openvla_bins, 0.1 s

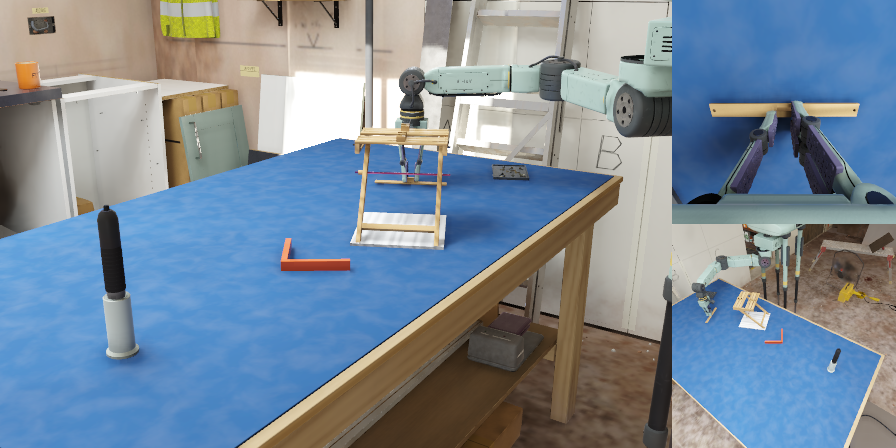R 201 -134 1976, 1 95 32, -98 -5 18, 17. Base. Camera 529, -1 -95 -32

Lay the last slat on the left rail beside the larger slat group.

128 122 124 128 128 128 24 128 128 128
